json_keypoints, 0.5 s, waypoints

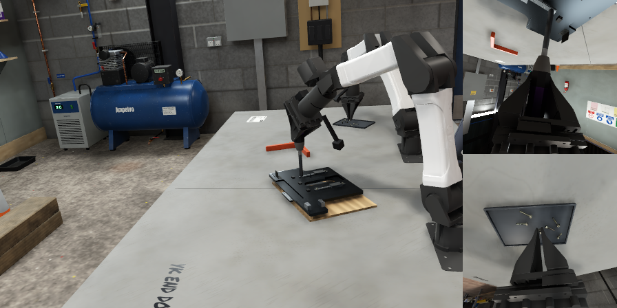R 254 -676 27, -3 -9 -100, 93 -36 0, 6. L 408 -35 148, 57 -55 -62, 70 72 0, 30. Camera 276 1222 540, 25 -91 -32, -97 -23 -10
{"right": {"points": [258.1, -666.1, 146.5, 241.9, -671.7, 27.0, 266.3, -681.0, 27.0]}, "left": {"points": [339.6, 30.5, 222.7, 424.8, -17.1, 148.6, 390.2, -52.8, 148.4]}}

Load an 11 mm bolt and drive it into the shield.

{"right": {"points": [263.8, -672.6, 146.0, 246.1, -673.8, 26.8, 262.6, -688.0, 26.5]}, "left": {"points": [339.9, 30.7, 222.7, 421.5, -20.6, 148.5, 393.8, -49.1, 148.5]}}
